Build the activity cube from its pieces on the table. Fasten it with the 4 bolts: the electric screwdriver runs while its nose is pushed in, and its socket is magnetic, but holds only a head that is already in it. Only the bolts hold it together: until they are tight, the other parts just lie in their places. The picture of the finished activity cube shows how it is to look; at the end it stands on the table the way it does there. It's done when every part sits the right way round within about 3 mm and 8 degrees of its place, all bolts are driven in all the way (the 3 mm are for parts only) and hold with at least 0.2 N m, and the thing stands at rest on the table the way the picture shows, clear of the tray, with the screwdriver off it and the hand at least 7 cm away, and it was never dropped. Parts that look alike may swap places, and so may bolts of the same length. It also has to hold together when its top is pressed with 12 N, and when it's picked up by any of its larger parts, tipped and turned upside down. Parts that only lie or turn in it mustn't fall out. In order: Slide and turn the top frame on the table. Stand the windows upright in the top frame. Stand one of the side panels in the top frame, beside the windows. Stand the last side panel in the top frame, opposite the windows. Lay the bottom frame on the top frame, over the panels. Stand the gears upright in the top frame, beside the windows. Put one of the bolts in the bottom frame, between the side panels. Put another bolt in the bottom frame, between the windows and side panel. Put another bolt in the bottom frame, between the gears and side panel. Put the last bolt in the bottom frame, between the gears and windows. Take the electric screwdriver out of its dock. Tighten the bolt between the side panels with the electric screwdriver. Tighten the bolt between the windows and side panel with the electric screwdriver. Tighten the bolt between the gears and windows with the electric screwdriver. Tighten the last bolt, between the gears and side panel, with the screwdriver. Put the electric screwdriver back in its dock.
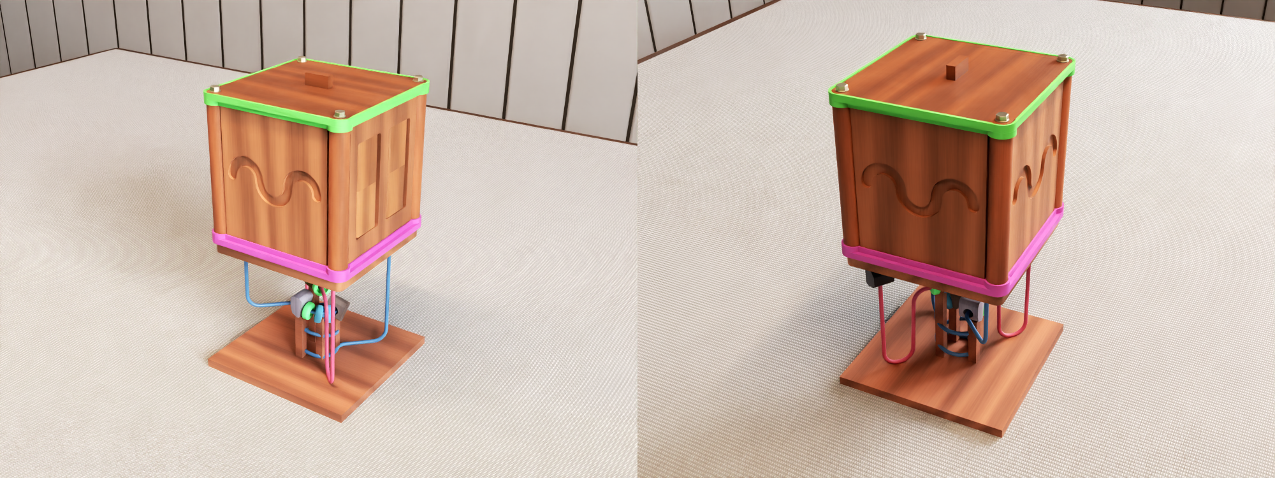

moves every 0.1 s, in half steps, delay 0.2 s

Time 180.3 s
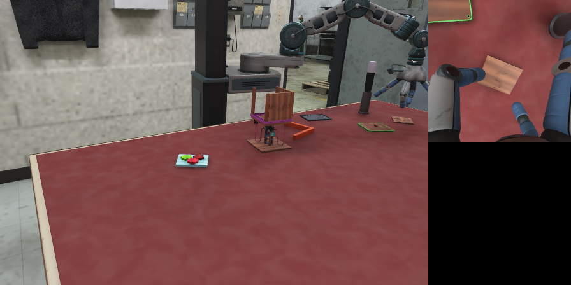C521 R715582596500600499573500568072t500454658i624500638m500545658r376500638e652487615

R500510500500560500500
R502512501500558500500
R501514498500558500500
R500514500500558500500
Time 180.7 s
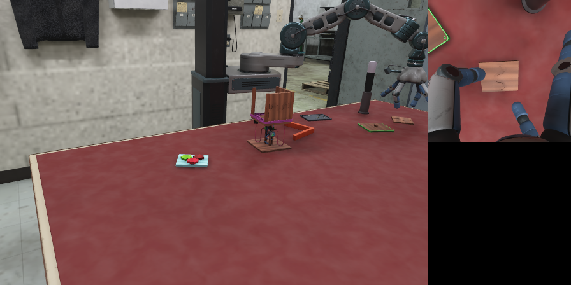C521 R715584596500600499596500529072t500454658i624500638m500545658r376500638e653489616

R500514500500558500500
R502518501500552500500
R501528498500542500500
R501534498500528500500
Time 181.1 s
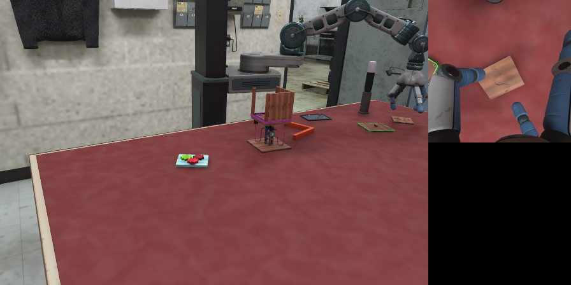C521 R716587596500600500599500486072t500454658i624500638m500545658r376500638e654491617

R500538500500514500500
R500532500500506497500
R498526499
R498518499
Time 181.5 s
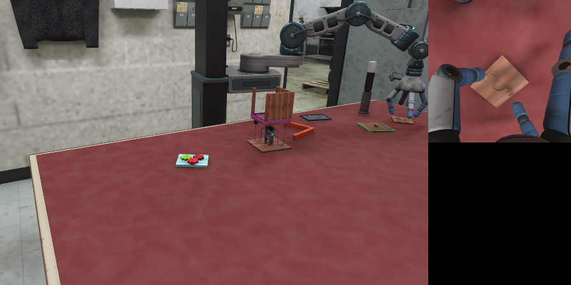C521 R716594596499600500593501463072t500454658i624500638m500545658r376500638e656495617

R500512500
hold
hold
hold
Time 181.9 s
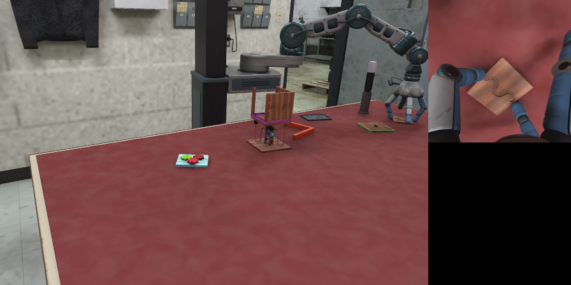C521 R716599596500600500593500463072t500454658i624500638m500545658r376500638e657497616

hold
Rt500501500
Rm500490500
Rt500502499m500496499r500500501
Rt500506499i498500502m500493498r504500504
Ri495500505m500494498r507500506
Rt500506499i493500506m500493498
Rt500506499i493500506m500493499r507500505
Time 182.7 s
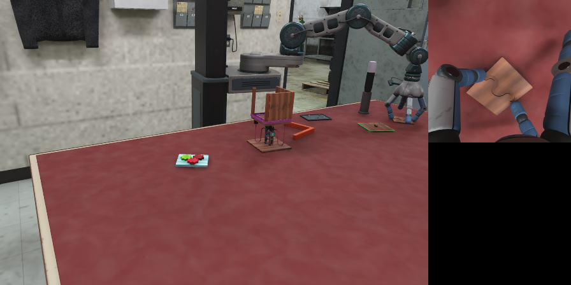C521 R716598596500600500593499463065t500457657i623500639m500541657r378500640e656497616

Rt500505499i493500505m500494499r507500505
Ri493500505r507500505
Ri493500505r507500505
Ri493500505r507500505
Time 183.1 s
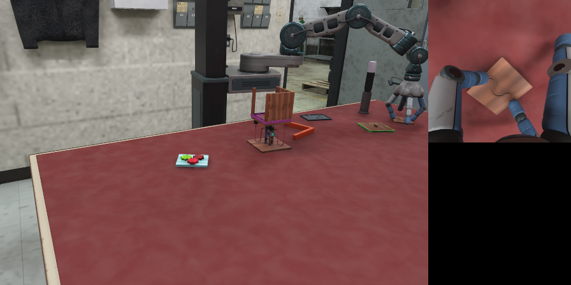C521 R716598596500600500593500463056t500462656i614500647m500537656r387500646e656497616

Ri493500504r507500504
Ri497500502r507500504
Ri498500501
Ri497500501r505500503
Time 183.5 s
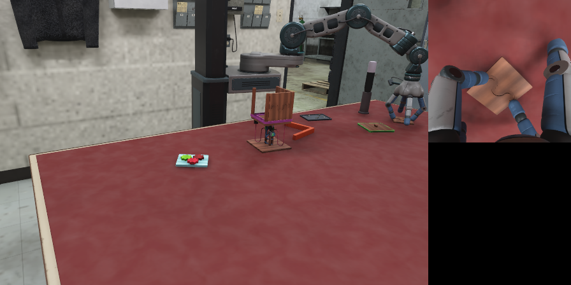C521 R716598596500600500593500463056t500462656i607500652m500537656r394500652e656497616

Ri498500501r504500502
R500504503500498500500i497500501
R503502507500496500500i496500502
R509502519500492500500r501500500
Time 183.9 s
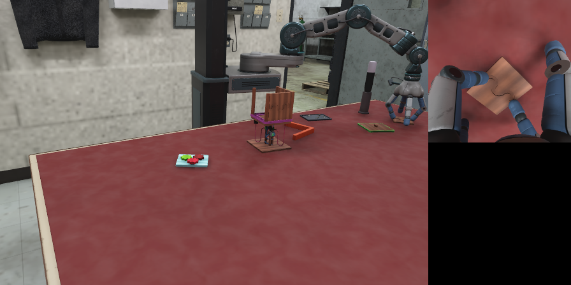C521 R716598596500600500593500463056t500462656i603500653m500537656r401500655e656497616

R515502535500486500500i496500502r501500500
R518500551500480500500
R516500560500478500500
R512500567500478500500
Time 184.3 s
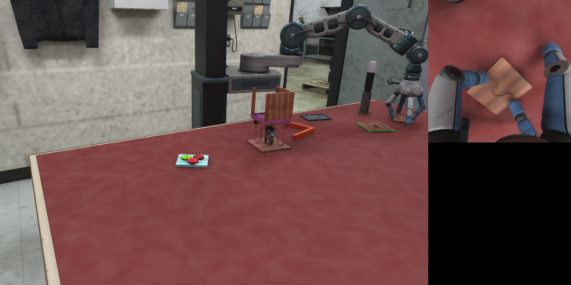C521 R718598601500600500595500470056t500462656i599500655m500537656r402500656e657498618

R505500569500480500500
R498500572500480500500i499500500
R494500574500480500500
R490500574500482500500
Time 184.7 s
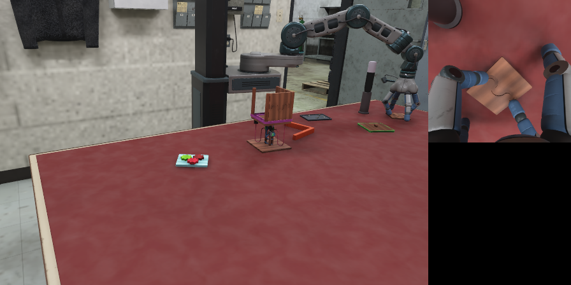C521 R720598615500600500599500485056t500462656i598500656m500536656r402500656e659497626

R487500571500482500500
R484500572500482500500
R482500571500482500500
R479500568500484500500
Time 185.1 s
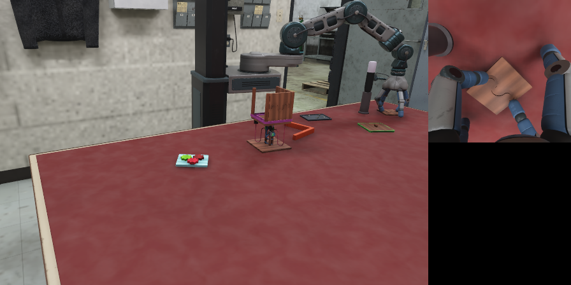C521 R718598631500600499600500500056t500462656i597500656m500536656r402500656e659493635

R476500569502484501500
R472500568502482501500
R470500567500482500500
R468500566500482500500
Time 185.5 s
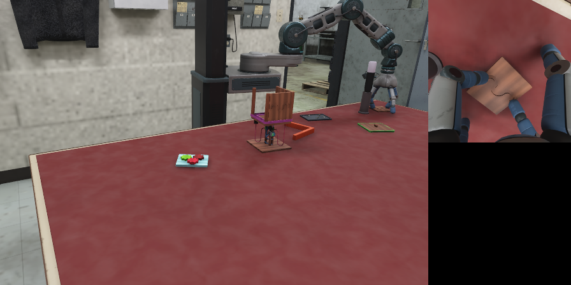C521 R713598646500600500599500512056t500462656i597500656m500536656r402500656e657489644

R467500565500482500500
R463500562500482500500
R459500559500480500500
R455500554502478501500m500495499
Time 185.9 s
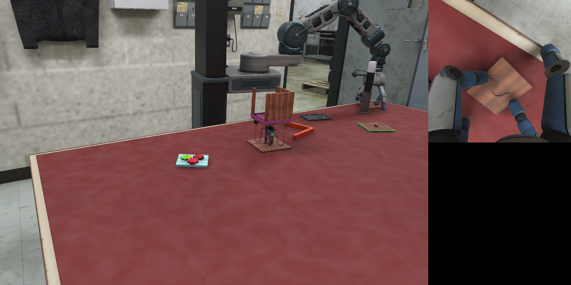C521 R706598660500600499597500526056t500462656i597500656m500536656r402500656e654484653

R454500548502478501500
R452500540499480502500
R455500532499480502500
R466500520500486500500
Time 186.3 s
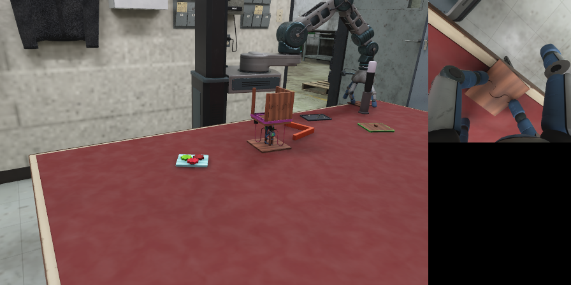C521 R698598670501600500592499539056t500462656i597500656m500536656r402500656e650480660

R479502509500490500500
R489500505
hold
hold
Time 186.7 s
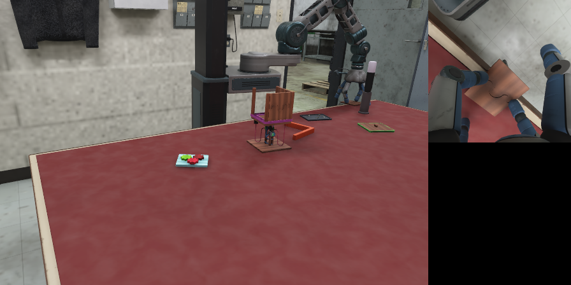C521 R691598675501600499587500550056t500462656i597500656m500536656r402500656e647477663

hold
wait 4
R497500505
R493500510
R491500516
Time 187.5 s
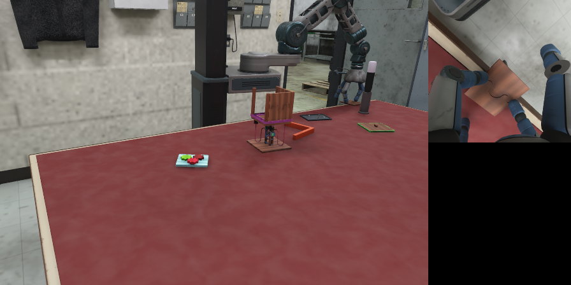C521 R691598675500600499587500550056t500462656i597500656m500536656r402500656e647476663

R490500518
R492500514
R494500508
R497500505
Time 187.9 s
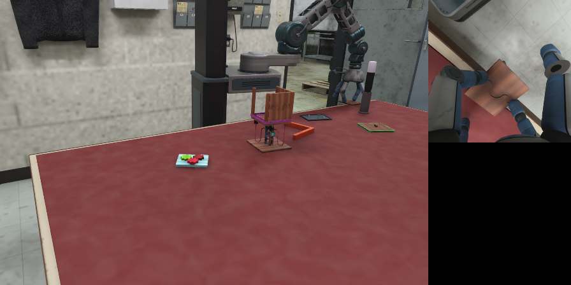C521 R689598678500600499587500550056t500462656i597500656m500536656r402500656e646476665

hold
hold
hold
hold
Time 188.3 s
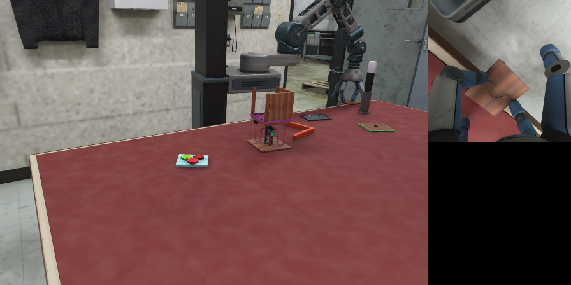C521 R688598679500600499587500550056t500462656i597500656m500536656r402500656e646476666

Ri502500499m500496499r498500499
Rt500499500i511500494m500501500r489500494
Rt500495501i517500490m500507501r480500488
Rt500493501i521500487m500509501r481500488
Ri517500488m500508501r486500490
Ri511500491r490500492
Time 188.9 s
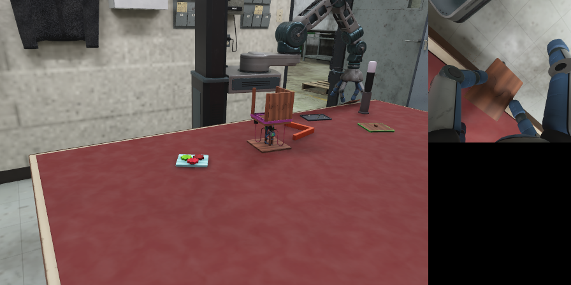C521 R688598679500600499587500550062t500459657i609500649m500539657r389500648e646476666

hold
hold
R500498500500502500500
R502494501
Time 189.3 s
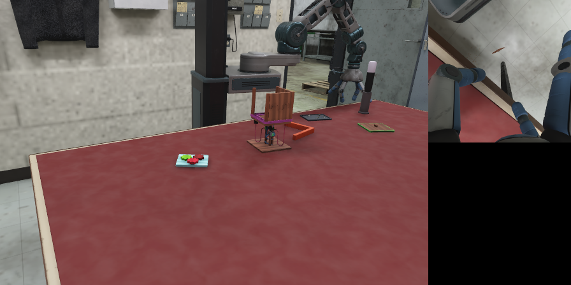C521 R688598679500600499587500550071t500455657i623500639m500545657r377500639e646476666

R500488503500510500500
R498484503497526498500
R495484504493542495500
R495486507493558493500
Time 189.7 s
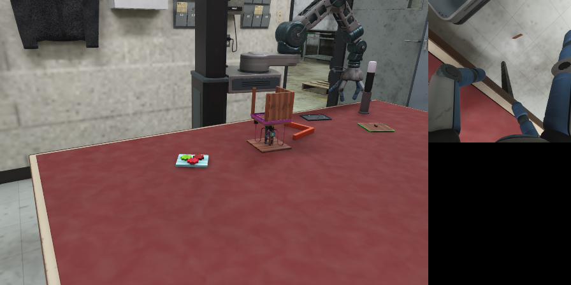C521 R688596680501600499590500544071t500455657i624500638m500545657r376500638e645475666

R497488505492568490500
R498490503492572490500
R495492504494572488500
R497492505495572487500
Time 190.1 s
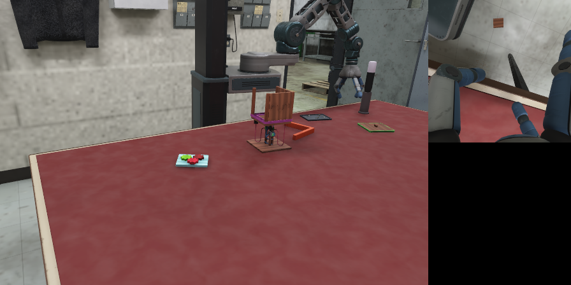C521 R687593681505600493600495502072t500455657i624500638m500545657r376500638e642473671

R497492505493572485500
R497494505494570484500
R495496507492566480500t500504500m500495500
R495500507489560478500
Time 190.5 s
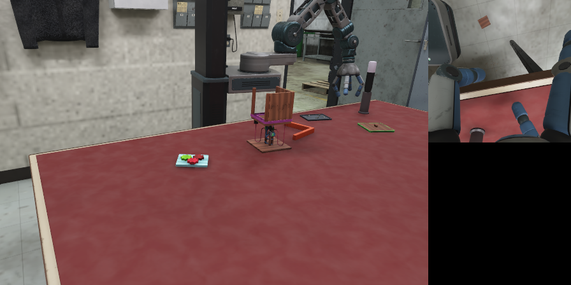C521 R687592681508599486589486456072t500455657i624500638m500545657r376500638e639472677

R495506511484550474500t500504500m500495500
R492514514476538471500t500503500m500496499
R490524518470524469500t500509498i498500502m500486496r503500502
R491536520465510473500t500516495i494500505m500476492r506500505
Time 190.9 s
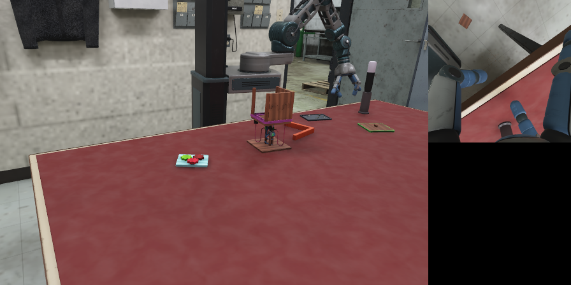C521 R686592683517594471554466423062t500459657i624500638m500540657r376500638e636473686

R494542513465500477500t500499501i501500499m500503501r499500499
R501538498473498483500
R509526484484498488500t500491503
R515512472
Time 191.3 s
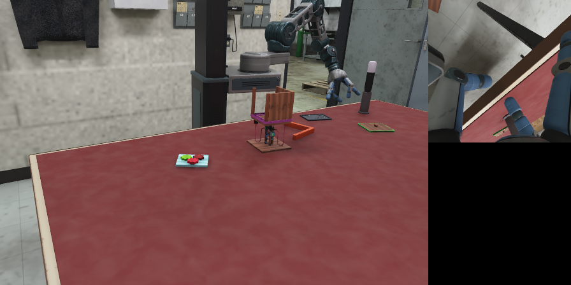C521 R685598685528582450540443429037t500470655i621500641m500525653r379500641e633485705

R516498470
R514482476
R508468486
R502460494
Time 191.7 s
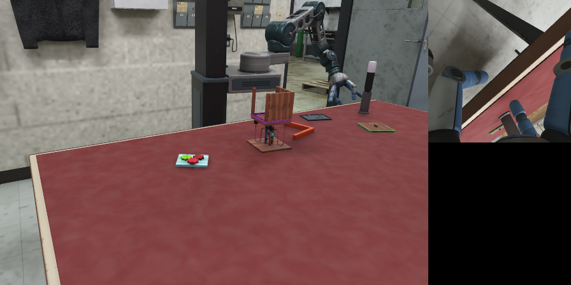C521 R688601680533577445538436433059t500461658i624500638m500539657r376500638e635491707

R498460499
R499464502
R499470502
R500480500
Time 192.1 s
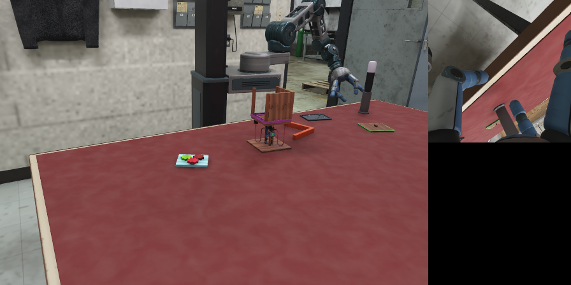C521 R688593678533577445538436433059t500461658i624500638m500539657r376500638e634485704

R500488500
hold
hold
hold
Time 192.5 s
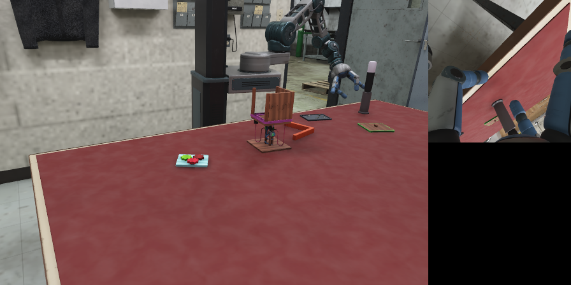C521 R688589679533577445538436433059t500461658i624500638m500539657r376500638e632481703

hold
Rt500505500m500496500
hold
Rt500505500m500496500
Rt500505500m500496500
Rt500505500m500496500
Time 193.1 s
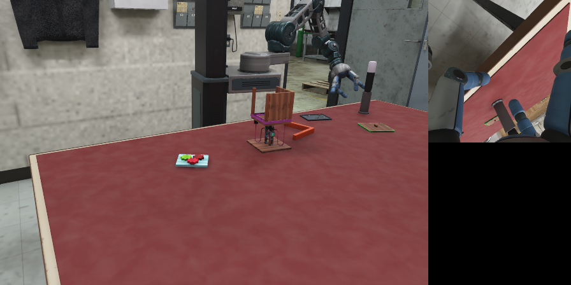C521 R688589679533577445538436433053t500465658i624500638m500537657r376500638e632481703

Rt500505500m500496500
Rt500505500m500496500
Rt500505500m500496500
Rt500505500m500496500
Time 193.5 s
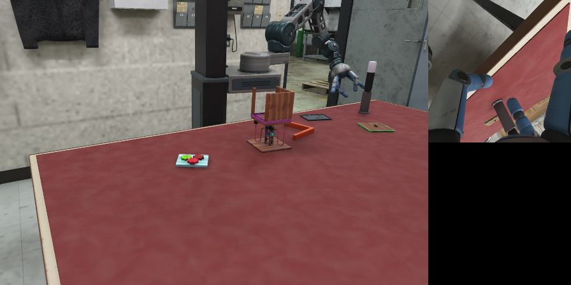C521 R688589679533577445538436433041t500471658i624500638m500532657r376500638e632481703

Rt500505500m500496500
Rt500505500m500496500
Rt500505500m500496501
Rt500506500m500496501
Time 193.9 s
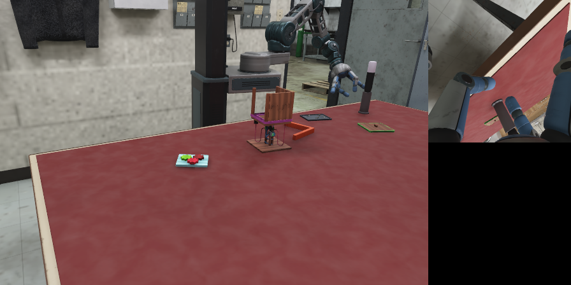C521 R688589679533577445538436433030t500478658i624500638m500527657r376500638e632481703

Rt500506500m500495500
Rt500506500m500494500
Rt500506500m500494500
Rt500506500m500494500
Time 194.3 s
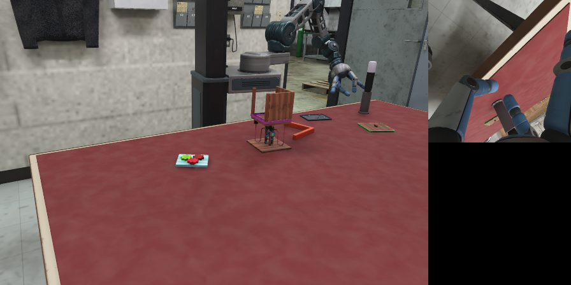C521 R688589679533577445538436433020t500484658i624500638m500523658r376500638e632481703

Rt500506500m500494500
Rt500505500m500494500
Rm500494500
Rm500494499
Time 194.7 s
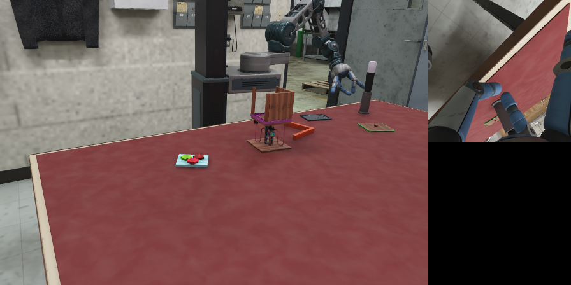C521 R688589679533577445538436433003t500492658i624500638m500515658r376500638e632481703

Rm500494499
Rt500503498i499500501m500495497r501500501
Rt500504498i495500504m500494497r505500505
Ri494500505r507500506
Rt500504498i494500505m500494497r505500504
